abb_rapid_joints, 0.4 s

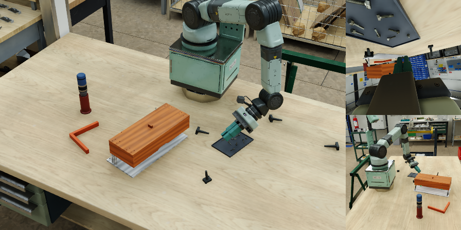R joints -64 64 1 107 -71 58 -10, 324 247 64, 64 -51 -57, 62 78 0, 6. Camera 1664 733 1239, -70 -38 -61, -47 88 0
MoveAbsJ [-64.4,64.0,0.6,107.2,-71.0,58.3,-10.1], vmax, fine, tool0;
g_MoveTo 6.0;

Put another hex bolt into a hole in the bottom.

MoveAbsJ [-49.4,48.0,2.7,116.8,-68.3,46.5,-21.3], vmax, fine, tool0;
g_MoveTo 0.0;
